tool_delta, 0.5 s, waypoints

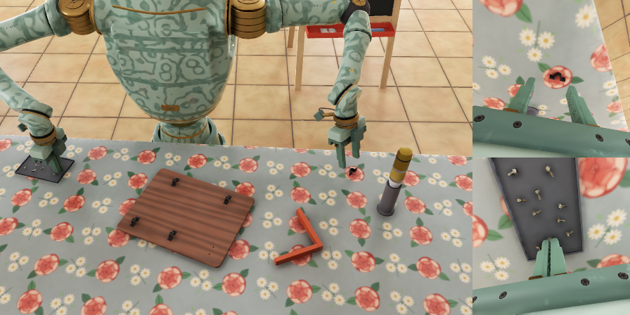R -548 997 954, 0 100 0, 26 0 97, 2. L 319 954 941, 18 96 -20, 75 -1 66, 52. Base. Camera 1012, -1 71 71, 100 1 0

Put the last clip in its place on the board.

R500499500500500500498 L504513529500500500500 B500500500
